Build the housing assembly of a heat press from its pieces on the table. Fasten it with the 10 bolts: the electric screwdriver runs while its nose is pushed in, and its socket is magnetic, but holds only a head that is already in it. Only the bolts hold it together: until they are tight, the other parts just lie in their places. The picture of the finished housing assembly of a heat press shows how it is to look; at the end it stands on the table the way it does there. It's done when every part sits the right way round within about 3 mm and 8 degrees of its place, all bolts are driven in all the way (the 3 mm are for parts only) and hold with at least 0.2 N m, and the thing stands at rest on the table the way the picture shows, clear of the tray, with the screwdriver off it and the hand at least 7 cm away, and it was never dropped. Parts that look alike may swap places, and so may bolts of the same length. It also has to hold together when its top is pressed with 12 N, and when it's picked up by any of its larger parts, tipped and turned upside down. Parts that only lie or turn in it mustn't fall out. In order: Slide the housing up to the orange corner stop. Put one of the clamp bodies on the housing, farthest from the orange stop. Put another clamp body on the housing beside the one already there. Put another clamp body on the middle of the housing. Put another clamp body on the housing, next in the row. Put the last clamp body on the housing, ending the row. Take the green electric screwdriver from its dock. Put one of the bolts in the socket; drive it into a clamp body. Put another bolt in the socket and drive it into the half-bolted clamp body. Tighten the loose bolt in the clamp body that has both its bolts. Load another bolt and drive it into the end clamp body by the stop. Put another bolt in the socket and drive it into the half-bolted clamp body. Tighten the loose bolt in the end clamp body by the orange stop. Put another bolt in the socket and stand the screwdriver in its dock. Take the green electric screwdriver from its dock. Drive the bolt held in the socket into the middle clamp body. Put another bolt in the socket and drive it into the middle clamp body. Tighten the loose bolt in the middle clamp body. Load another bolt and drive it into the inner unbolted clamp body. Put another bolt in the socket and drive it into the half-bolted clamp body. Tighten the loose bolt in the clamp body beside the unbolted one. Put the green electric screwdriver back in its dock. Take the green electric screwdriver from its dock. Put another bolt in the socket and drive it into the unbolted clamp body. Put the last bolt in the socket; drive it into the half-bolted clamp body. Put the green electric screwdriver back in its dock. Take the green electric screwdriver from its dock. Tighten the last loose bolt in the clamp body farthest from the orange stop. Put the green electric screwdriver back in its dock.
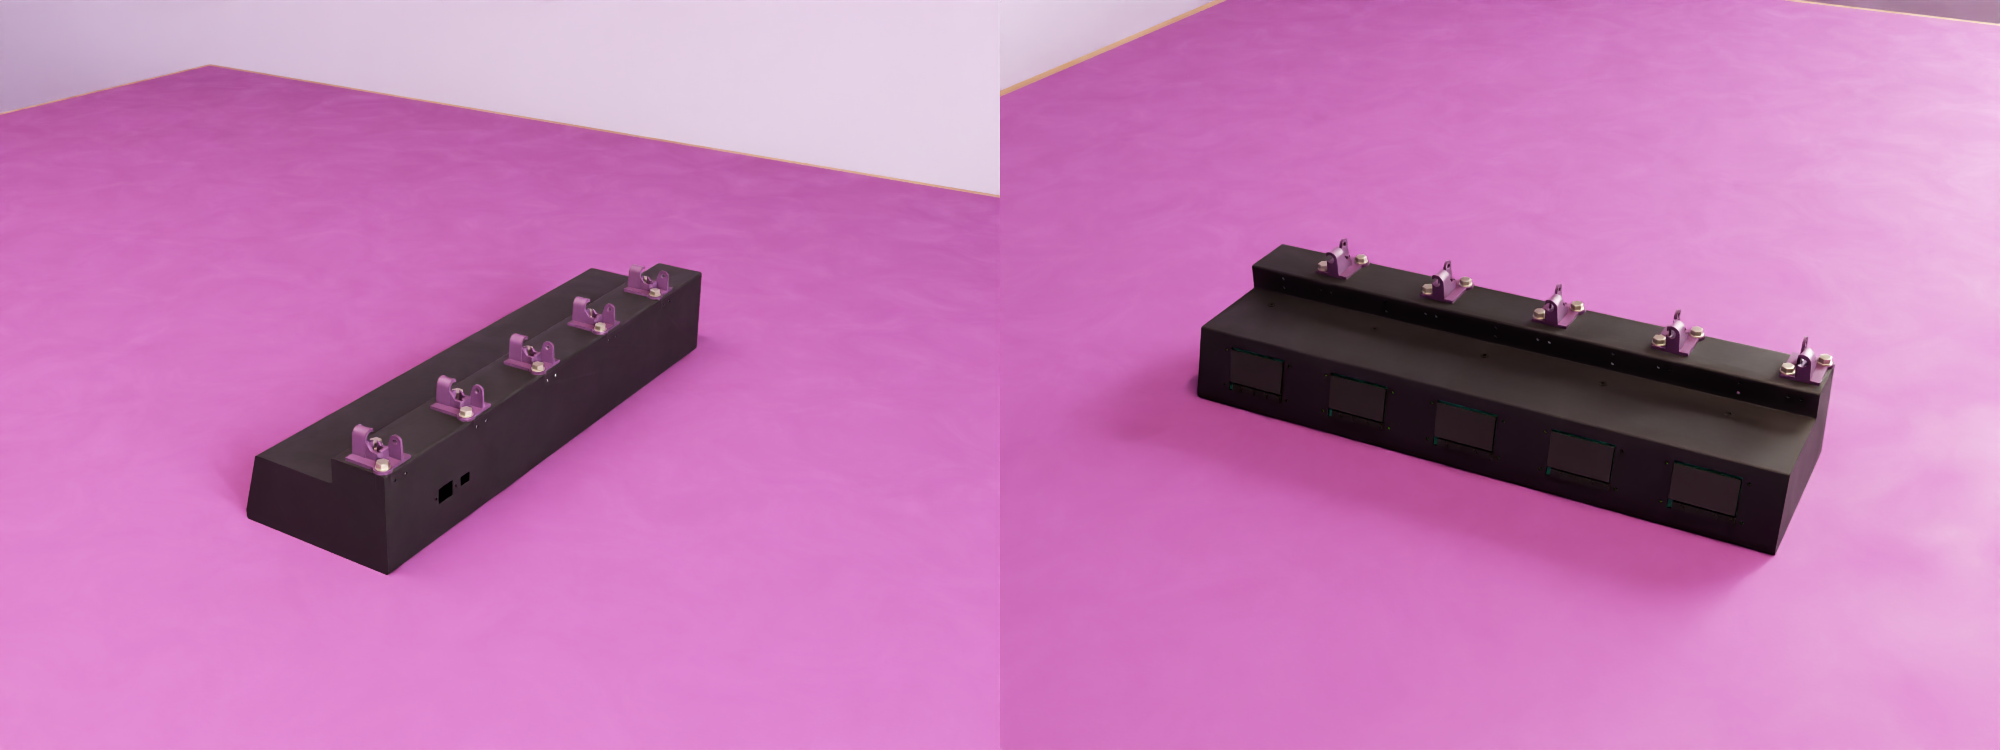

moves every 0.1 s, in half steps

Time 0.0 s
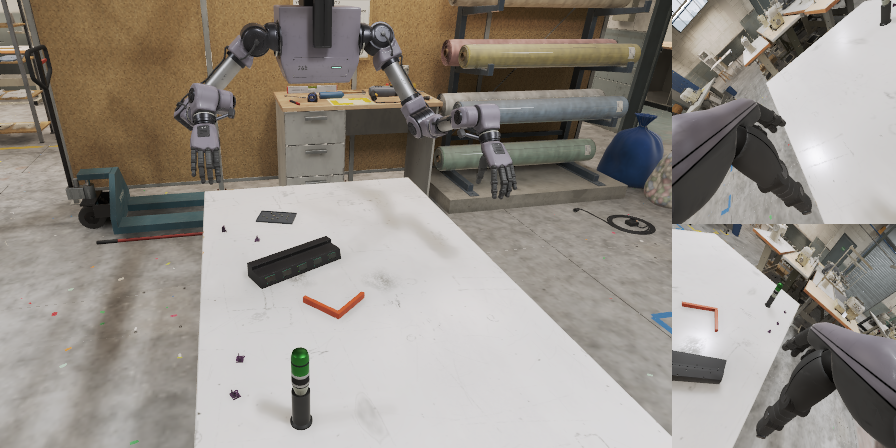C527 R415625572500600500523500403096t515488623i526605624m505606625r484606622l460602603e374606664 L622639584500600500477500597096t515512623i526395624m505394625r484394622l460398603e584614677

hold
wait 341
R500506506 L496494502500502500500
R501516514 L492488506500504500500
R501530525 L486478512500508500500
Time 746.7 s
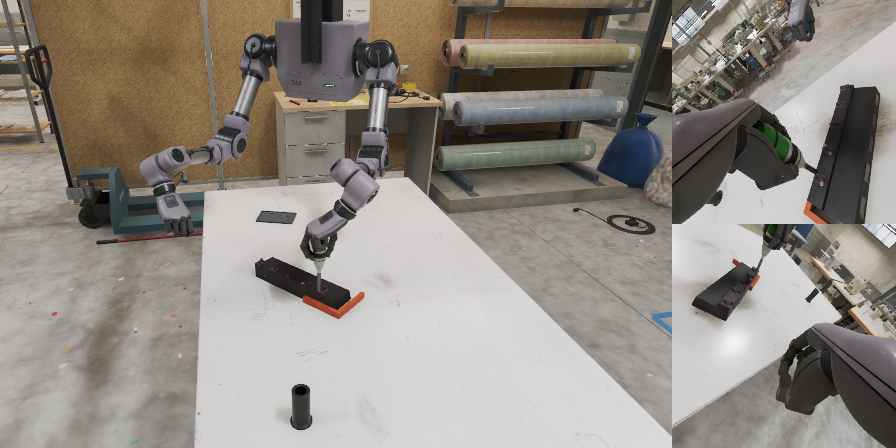C527 R388676564500600501564501423000t515541608i521550609m505544570r489541562l473538556e411627649 L493667527497600501598503521029t515476624i522432625m505432625r488457556l472460551e533628607

L500504503t504467488i500516496m499517493
L500508503i500516495m499517493
L500510503t504468488i500516495m499517493
L502510504t503469489i500516495m499516493
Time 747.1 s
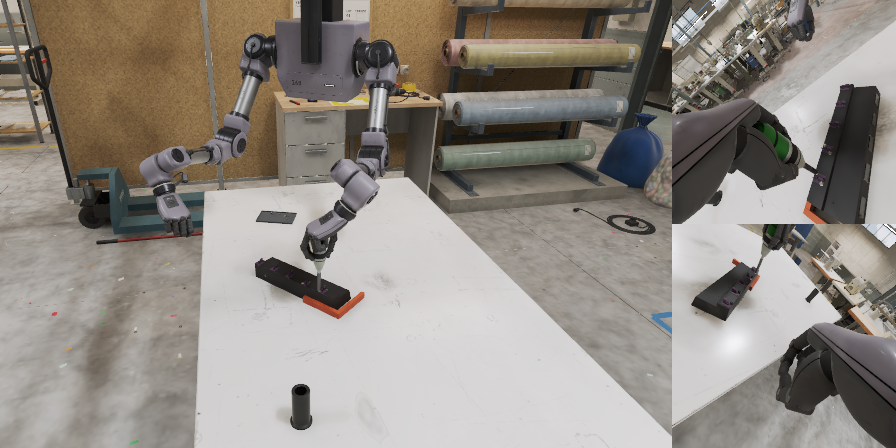C527 R388676564500600501564501423000t515541608i521550609m505544570r489541562l473538556e411627649 L493667527497600501598503521029t515476624i522432625m505432625r488457556l472460551e533628607

L502510504i500515496m499516493
L502512504t504466487i500516495m499517492
L500512503t504464486i500517495m499518492
L500510503i500518495m499518492
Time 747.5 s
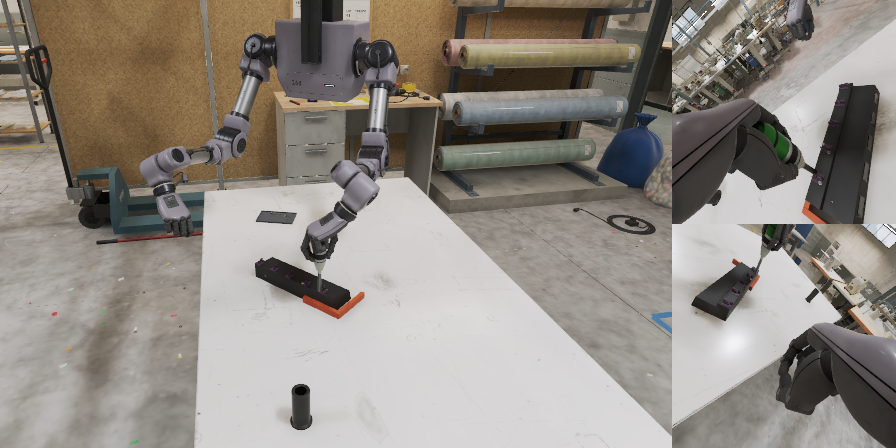C527 R388676564500600501564501423000t515541608i521550609m505544570r489541562l473538556e411627649 L493668527497600501598503521029t515476624i522432625m505432625r488457556l472460551e533628608

Lt504463485i500518494m499519492
L500508503i500518494m499519492
Lt504464486i500518494
Lt505465487i500517495m499518493
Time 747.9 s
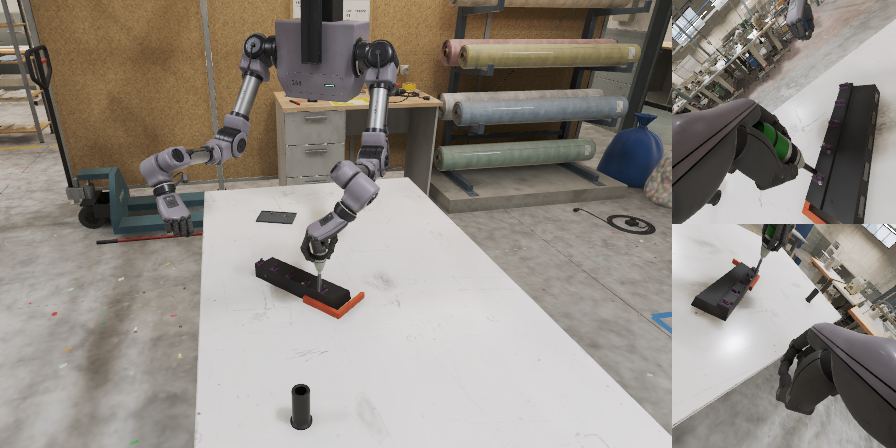C527 R388676564500600501564501423000t515541608i521550609m505544570r489541562l473538556e411627649 L493668527497600501598503521029t514476624i522432625m505432625r488457556l472460551e533628608

Li500517495m499518493
Lt504466487i500517495m499518493
Lt496465486i500519494m499516493
Lt494465486i500519494m499515493
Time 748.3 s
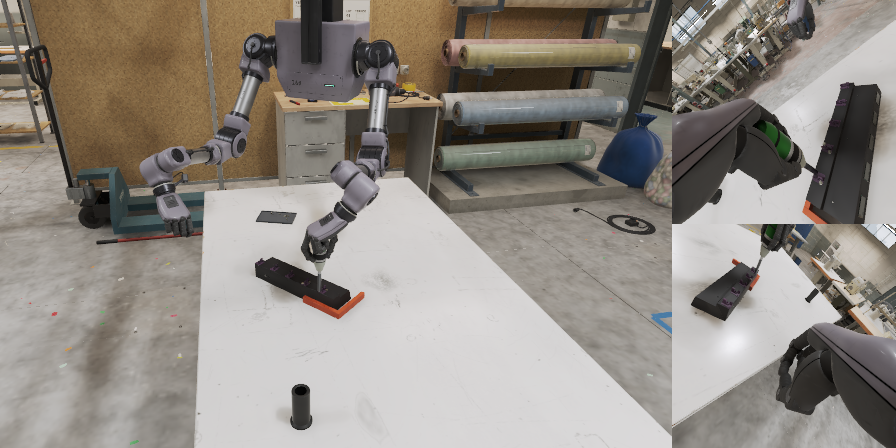C527 R388676564500600501564501423000t515541608i521550609m505544570r489541562l473538556e411627649 L493668527497600501598503522029t517476624i522431625m505433625r488457556l472460551e533628608

Li500518495m499517493
Lt503466487i500517495
Li500517495m499519492
Li500516495m499518492
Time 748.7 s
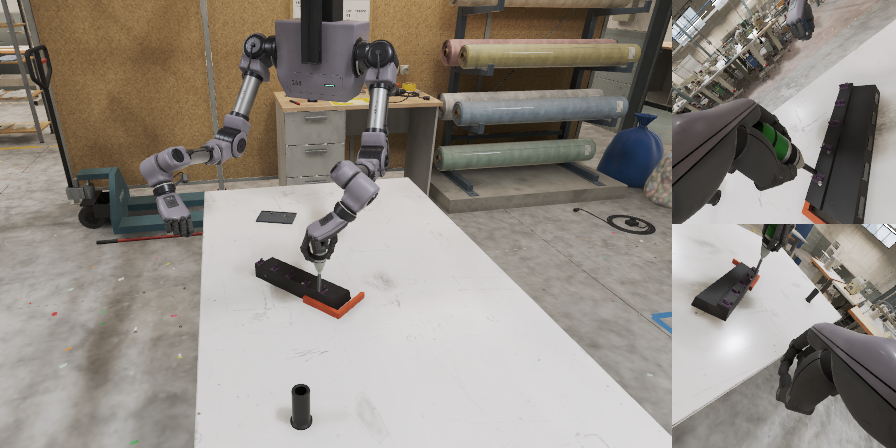C527 R388676564500600501564501423000t515541608i521550609m505544570r489541562l473538556e411627649 L493668527497600501598503521029t513476624i522432625m505432625r488457556l472460551e533628608

Lt505467488i500516495m499518493
Lt506467488i500516495m499518493
Li500516495m499518493
Li500517495
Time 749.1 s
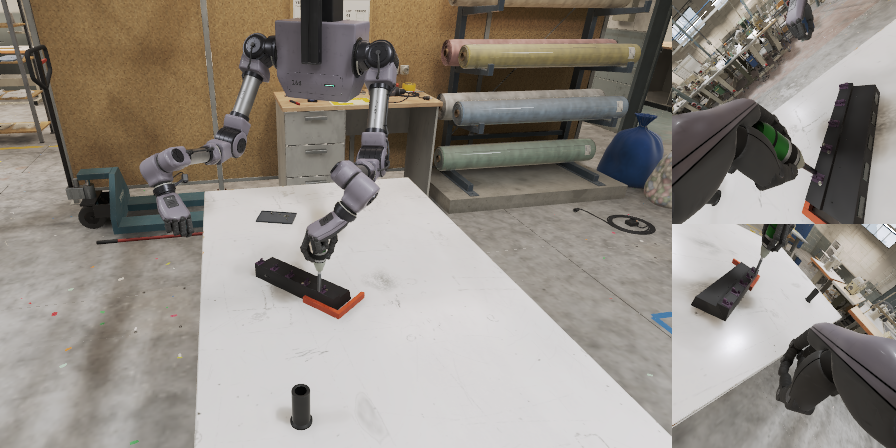C527 R388676564500600501564501423000t515541608i521550609m505544570r489541562l473538556e411627649 L493668527497600501598503521029t514476624i522432625m505432625r488457556l472460551e533628608

Lt505466487i500517495
Li500517495
Li500517495
Lt505464486i500518495m499519492
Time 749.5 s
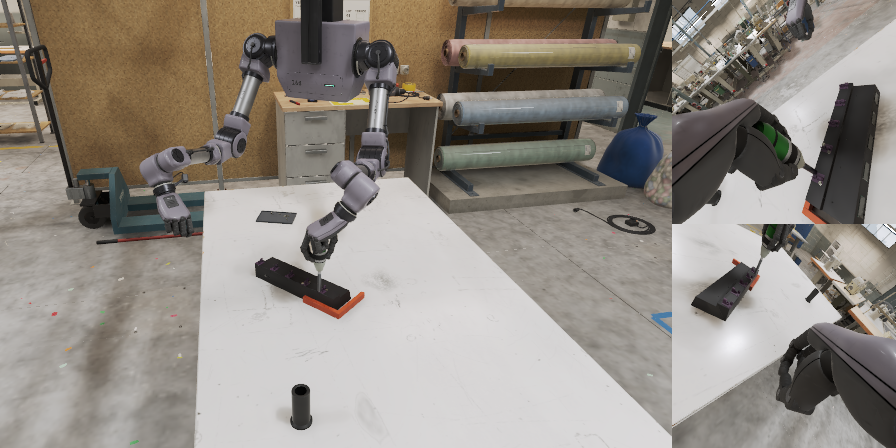C527 R388676564500600501564501423000t515541608i521550609m505544570r489541562l473538556e411627649 L493668527497600501598503521029t514476624i522432625m505432625r488457556l472460551e533628608

Lt505465487i500517495
Li500517495
Lt505466488i500517495m499518493
Li500517495m499518493
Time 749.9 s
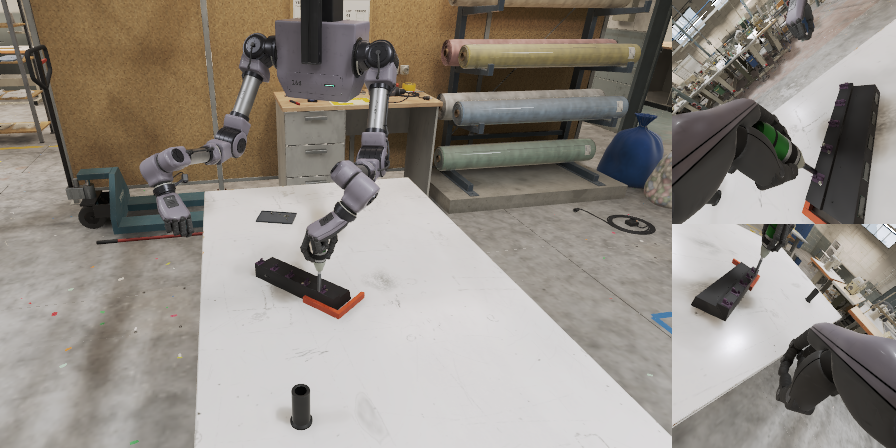C527 R388676564500600501564501423000t515541608i521550609m505544570r489541562l473538556e411627649 L493668527497600501598503521029t514476624i522432625m505432625r488457556l472460551e533628608

Lt504467488i500517495m499518493
Li500517495m499518493
Li500517495m499517493
Lt505465487i500517495m499518493
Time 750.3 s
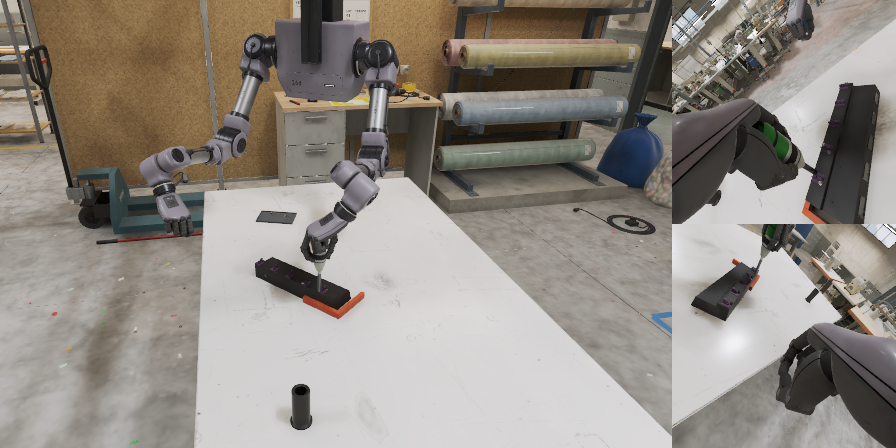C527 R388676564500600501564501423000t515541608i521550609m505544570r489541562l473538556e411627649 L493668527497600501598503521029t514476624i522432625m505432625r488457556l472460551e533628608

Lt505464486i500518494m499519492
Li500519494m499519492
Li500518494m499519492
L500506503t505463485i500518494m499519492
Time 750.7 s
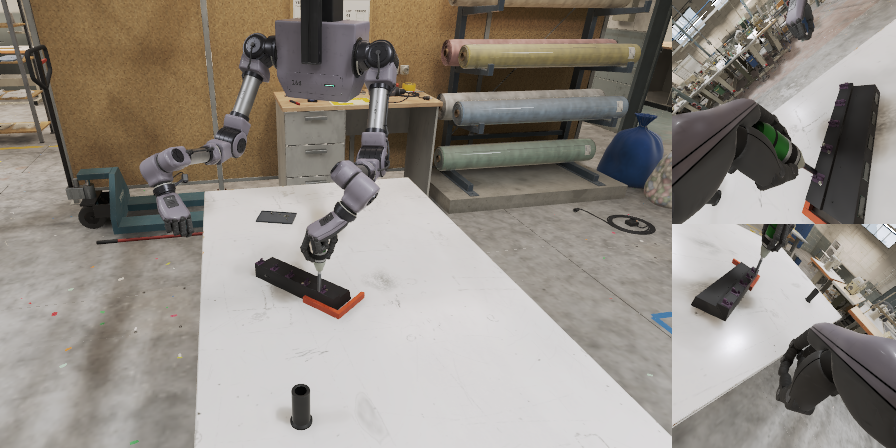C527 R388676564500600501564501423000t515541608i521550609m505544570r489541562l473538556e411627649 L493668527497600501598503521029t514476624i522432625m505432625r488457556l472460551e533628608

L500504503i500519494m499519492
L500502500i500519494
L500502500t505462485i499519494m499520492
L497500500501500496500t505463486i500518495m499519492
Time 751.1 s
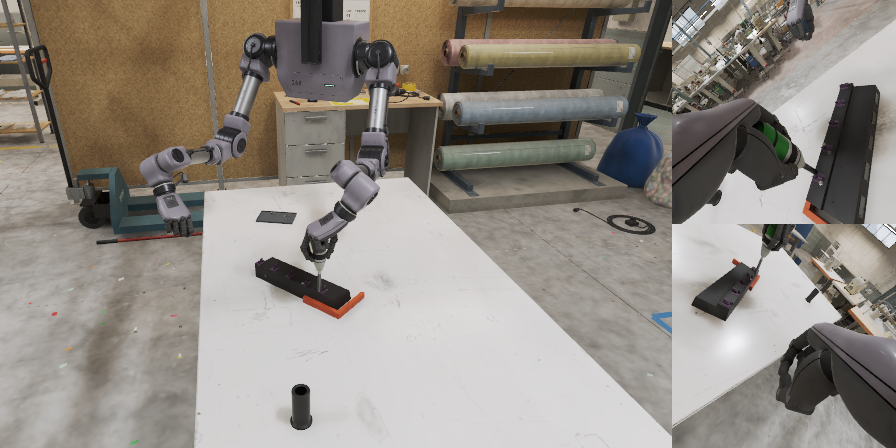C527 R388676564500600501564501423000t515541608i521550609m505544570r489541562l473538556e411627649 L493668527497600501598503521029t514476624i522432625m505432625r488457556l472460551e533628607

L490500499502500491500t505464486i500518495m499519492
L481502494503500484500t505465487i500517495
L475504491504500477500t505467488i500517495m499518493
L471504493507500474500t504468488i500516495m499517493
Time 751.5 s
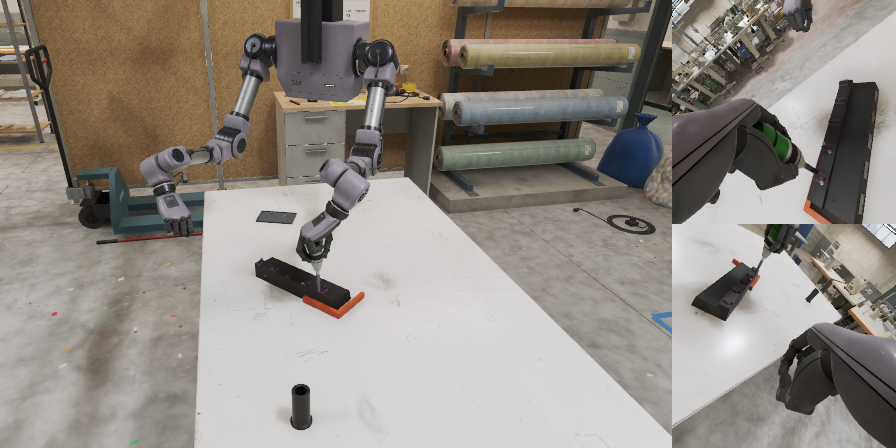C527 R388676564500600501564501423000t515541608i521550609m505544570r489541562l473538556e411627649 L490668526508600503597492521029t515476624i522432625m505432625r488457556l472460551e525625605

L470506494507500471500t504469489i500516496m499516494
L471508493506500473500i500515496m499516494
L468510493506500473500i500515496m499516494
L473510494504500474500i500515496m499516494
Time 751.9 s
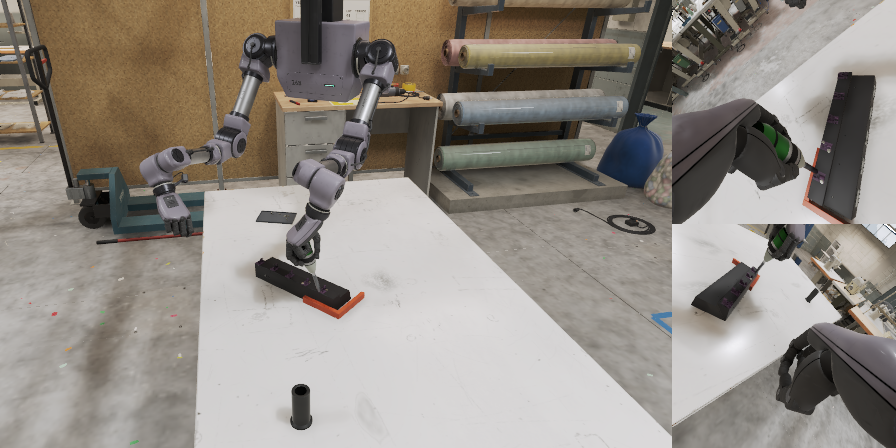C527 R388676564500600501564501423000t515541608i521550609m505544570r489541562l473538556e411627649 L485669525527596509594471520029t515476624i522432625m505432625r488457556l472460551e513618600

L476510497503500479500t503470490i500515496m499515494
L486506501502500486500i500515496m499515494
L494500500i500516496m499516494
L499492499t503469489i500516495m499516494
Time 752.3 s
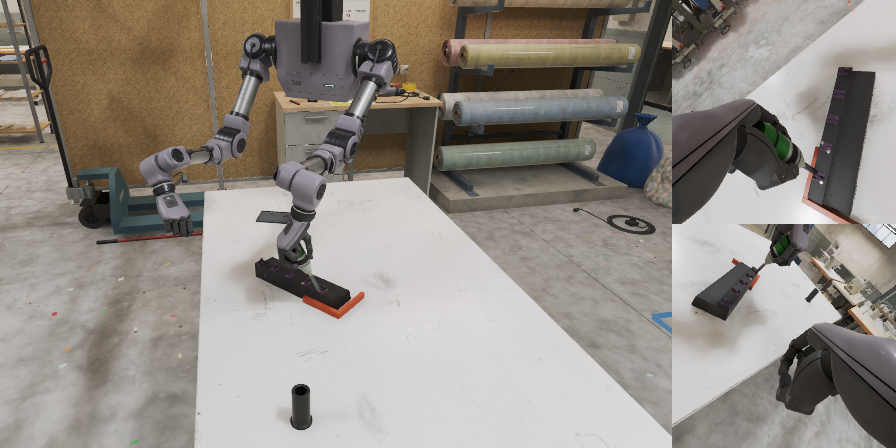C527 R388676564500600501564501423000t515541608i521550609m505544570r489541562l473538556e411627649 L481670524538592511590461520029t515476624i522431626m505432625r488457556l472460551e507612597

L494482497i500516495m499516494
L491476498t503468488i500516495m499517493
L490478496t503467488i500517495m499518493
L494486497t503466487i500518494m499518492
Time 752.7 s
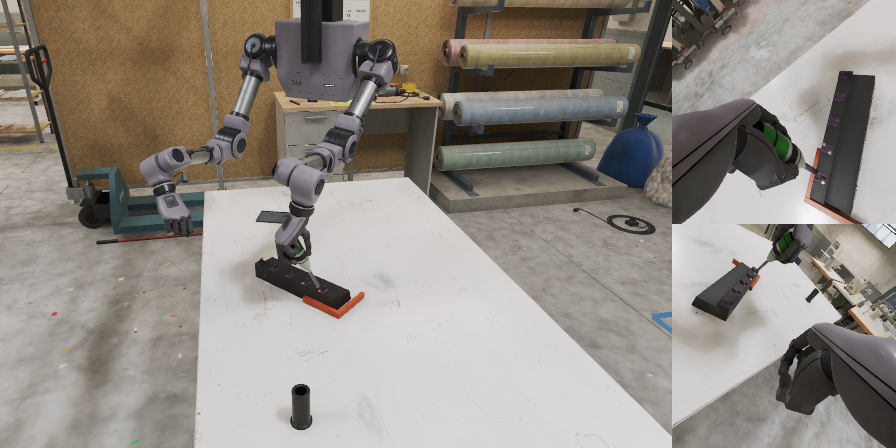C527 R388676564500600501564501423000t515541608i521550609m505544570r489541562l473538556e411627649 L480666524538592510590461520029t515476624i522432626m505432625r488457556l472460551e506612597

Li500518494m499518492
Lt504466487i500518494m499518492
Li500517495m499518492
Lt505465487i500517495m499519492
Li500518495
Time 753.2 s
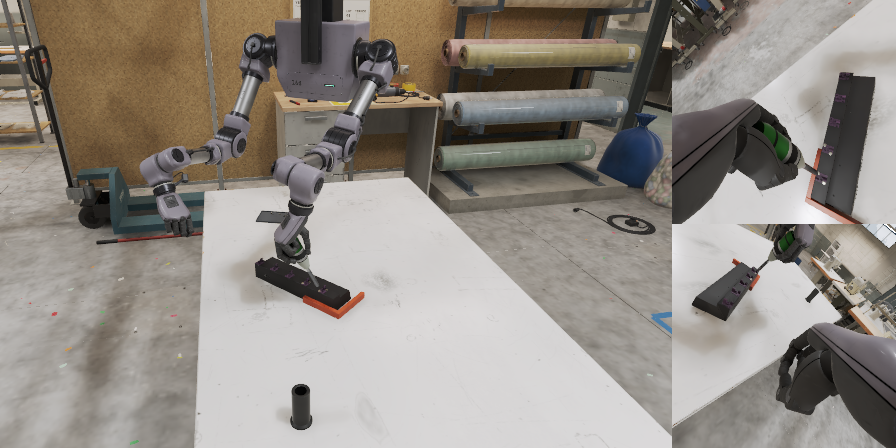C527 R388676564500600501564501423000t515541608i521550609m505544570r489541562l473538556e411627649 L480666524538592510590461520029t514475624i522432625m505432625r488457556l472460551e506611597

Li500518495
Lt505467488i500517495m499518493
Lt504468489i500516495m499517493
Lt504470489i500516495m499516493
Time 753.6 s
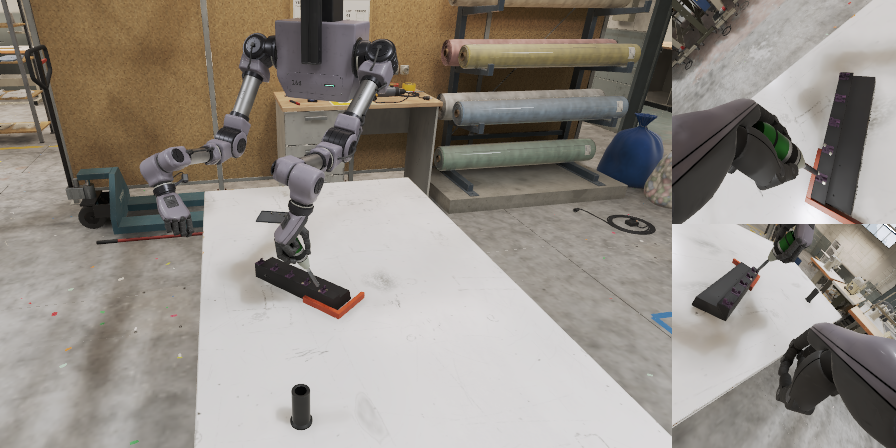C527 R388676564500600501564501423000t515541608i521550609m505544570r489541562l473538556e411627649 L480666524538592510590461520029t515476624i522432626m505432626r488457556l472460551e506611597

Lt504471490i500515495m499516493
Li500515496m499516494
Lt504469489i500516495m499517493
Lt504466487i500518494m499518492
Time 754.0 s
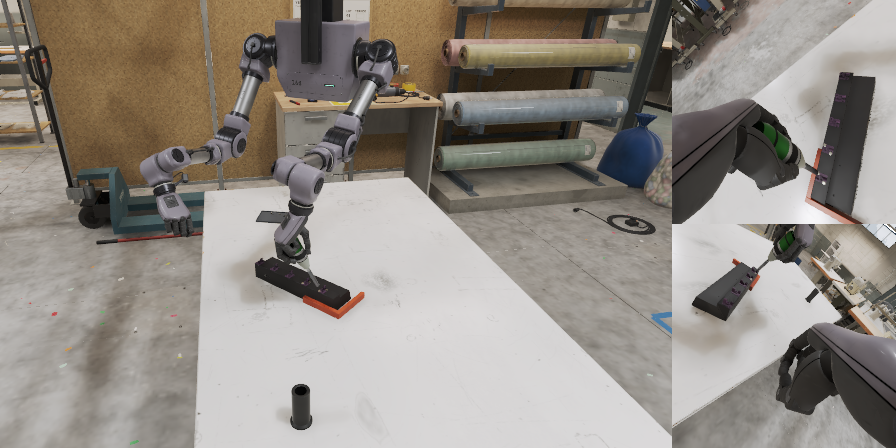C527 R388676564500600501564501423000t515541608i521550609m505544570r489541562l473538556e411627649 L480666524538592510590461520029t515476624i522431626m505432626r488457556l472460551e506611597

Li500518494m499518492
Li500518494m499518492
Lt504465486i500518494
Li500518494m499519492
Lt504464486i500519494m499519492
Li500519494m499519492
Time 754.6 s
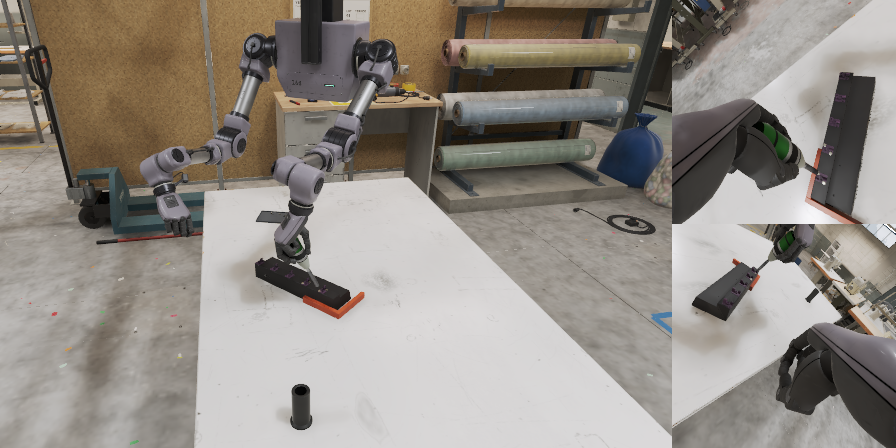C527 R388676564500600501564501423000t515541608i521550609m505544570r489541562l473538556e411627649 L480666524538592510590461520029t515475624i522432625m505432625r488457556l472460551e506611597

Li500518494m499519492
Lt503466487i500518494m499518492
Lt503467488i500517495m499518493
Lt503468488i500517495m499517493
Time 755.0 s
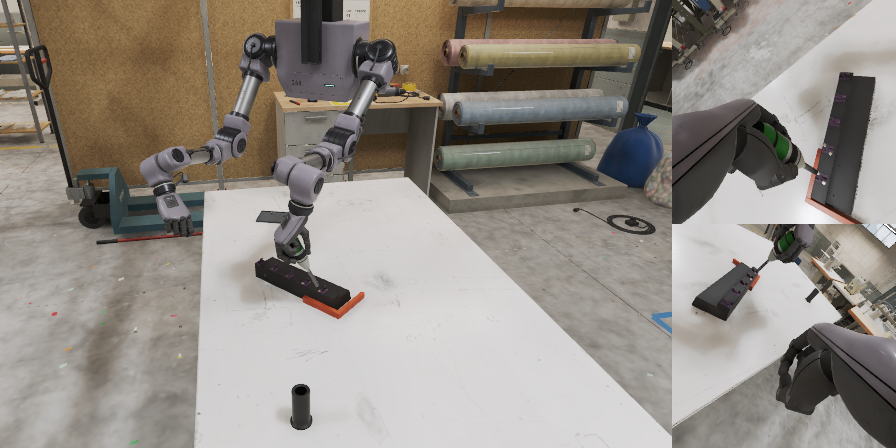C527 R388676564500600501564501423000t515541608i521550609m505544570r489541562l473538556e411627649 L480666524538592510590461520029t514475624i522432625m505432625r488457556l472460551e506611597

Lt504468489i500516495m499517493
Lt504469489i500516495m499517493
Li500516495m499517493
Li500516495m499517493
Li500516495m499517493
Li500516495m499517493
Li500516495m499517493
Li500516495m499517493
Li500516495m499517493
Li500516495m499517493
Li500516495m499517493
Li500516495m499517493
Li500516495m499517493
Li500516495m499517493
Li500516495m499517493
Li500516495m499517493
Li500516495m499517493
Li500516495m499517493
Li500516495m499517493
Lt505469489i500516495m499517493
Li500516495m499517493
Lt504469489i500516495m499517493
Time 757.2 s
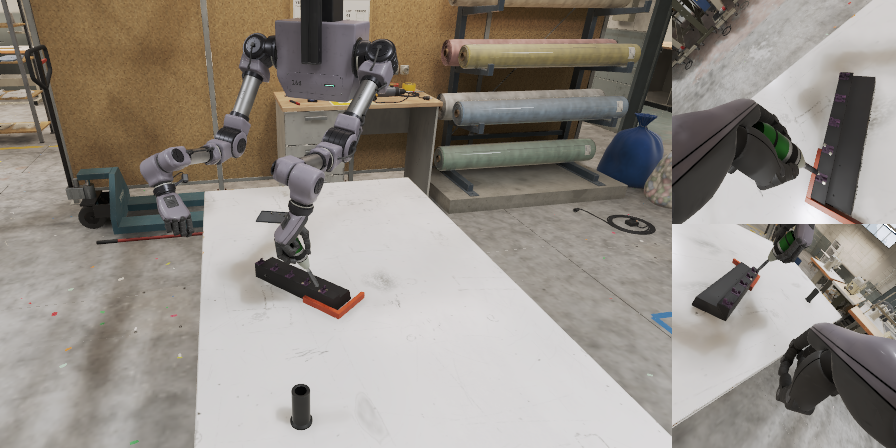C527 R388676564500600501564501423000t515541608i521550609m505544570r489541562l473538556e411627649 L480666524538592510590461520029t515476624i522431625m505432625r488457556l472460551e506611597

Li500516495m499517493
Lt503468489i500516495m499517493
Li500516495m499517493
Li500516495m499517493
Li500516495m499517493
Lt503469489i500516495m499517493
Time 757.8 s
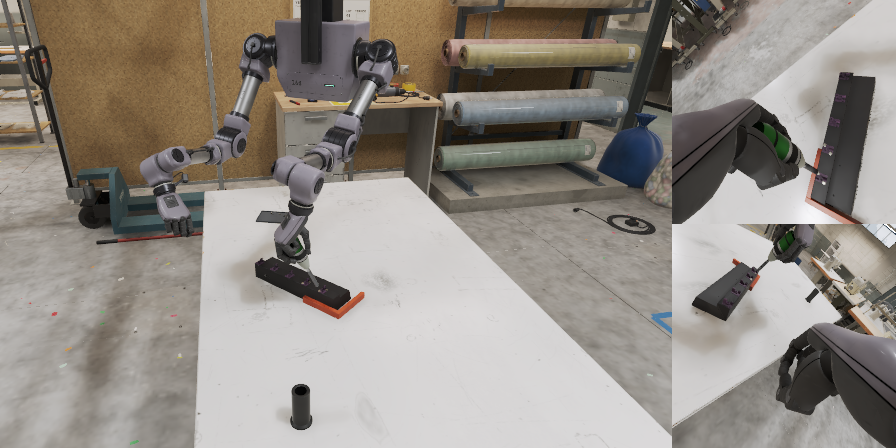C527 R388676564500600501564501423000t515541608i521550609m505544570r489541562l473538556e411627649 L480666524538592510590461520029t515476624i522431625m505432625r488457556l472460551e506611597

Li500516495m499517493
Li500516495m499517493
Li500516495m499517493
Li500516495m499517493
Li500516495m499517493
Li500516495m499517493
Li500516495m499517493
Li500516495m499517493
Li500516495m499517493
Li500516495m499517493
Li500516495m499517493
Li500516495m499517493
Li500516495m499517493
Li500516495m499517493
Li500516495m499517493
Li500516495m499517493
Li500516495m499517493
Li500516495m499517493
Li500516495m499517493
Li500516496m499517493
Li500516496m499517493
Lt502469489i500516495m499517493
Li500516495m499517493
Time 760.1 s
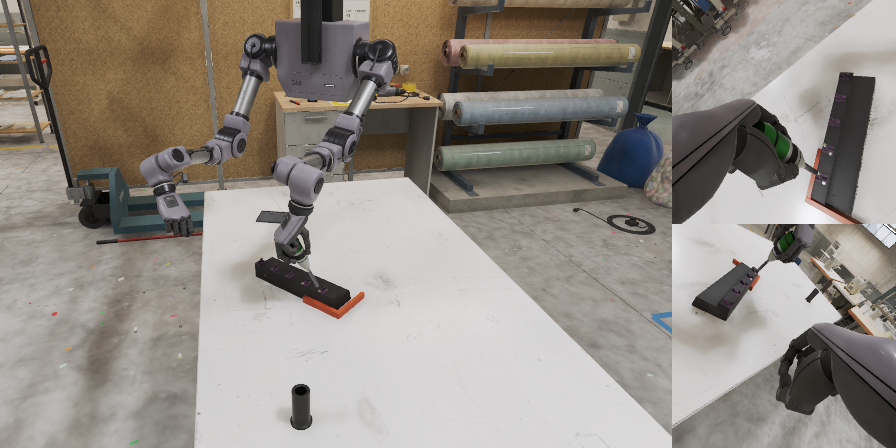C527 R388676564500600501564501423000t515541608i521550609m505544570r489541562l473538556e411627649 L480666524538592510590461520029t515475624i522431626m505432625r488457556l472460551e506611597

Lt503470489i500516495m499516493
Lt504470490i500515496m499516494
Li500515496m499516494
Li500515496m499517494
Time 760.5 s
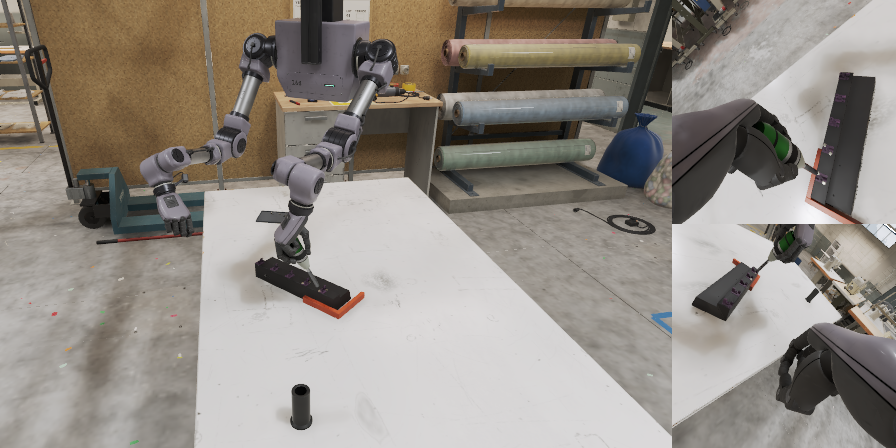C527 R388676564500600501564501423000t515541608i521550609m505544570r489541562l473538556e411627649 L480666524538592510590461520029t514475624i522431626m505431626r488457556l472460551e506611597

Lt504471490i500515495m499516493
Lt503472491i500515496m499516494
Li500515496m499516494
Lt504470490i500516496m499517493
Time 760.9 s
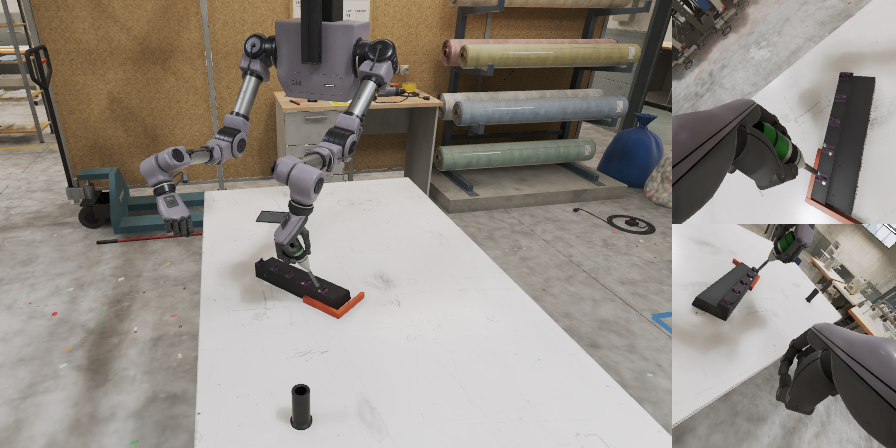C527 R388676564500600501564501423000t515541608i521550609m505544570r489541562l473538556e411627649 L480666524538592510590461520029t514476624i522431626m505431626r488457556l472460551e506611597

Li500516496m499517493
Li500516495m499517493
Lt503471490i500515495m499517493
Li500515495m499516493
